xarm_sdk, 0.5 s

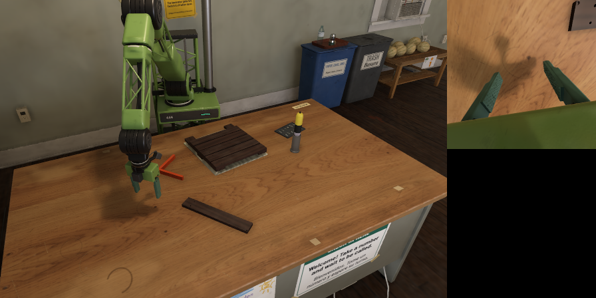R 835 -167 75, -5 2 -100, 51 86 -1, 83. Base. Camera 1770 -34 876, -82 14 -56, 18 98 -1
arm.set_servo_cartesian([834.7, -167.0, 74.9, -179.7, -3.3, 149.4])
arm.set_gripper_position(676)
base.move(0.0, 0.0, 0.0)

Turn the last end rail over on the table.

arm.set_servo_cartesian([839.7, -111.1, 66.7, -180.0, -18.1, 118.8])
arm.set_gripper_position(635)
